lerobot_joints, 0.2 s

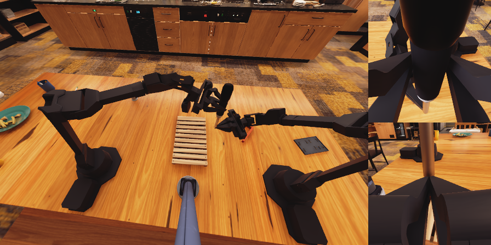R joints 35 4 132 100 72 44, 243 -109 187, -27 96 -11, 96 27 0, 0. L joints 60 16 74 62 45 110, 240 -101 327, -19 -92 -34, -98 21 0, 29. Camera -87 8 659, 58 6 -81, 11 -99 0
{"right_j1.pos": 34.9, "right_j2.pos": 3.8, "right_j3.pos": 131.8, "right_j4.pos": 99.5, "right_j5.pos": 71.9, "right_j6.pos": 44.0, "right_grip.pos": 0, "left_j1.pos": 60.2, "left_j2.pos": 16.5, "left_j3.pos": 74.1, "left_j4.pos": 62.0, "left_j5.pos": 45.2, "left_j6.pos": 110.1, "left_grip.pos": 44}

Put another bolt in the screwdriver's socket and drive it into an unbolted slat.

{"right_j1.pos": 34.9, "right_j2.pos": 3.8, "right_j3.pos": 131.8, "right_j4.pos": 99.5, "right_j5.pos": 71.9, "right_j6.pos": 44.0, "right_grip.pos": 0, "left_j1.pos": 60.2, "left_j2.pos": 16.5, "left_j3.pos": 74.1, "left_j4.pos": 62.0, "left_j5.pos": 45.2, "left_j6.pos": 110.1, "left_grip.pos": 36}
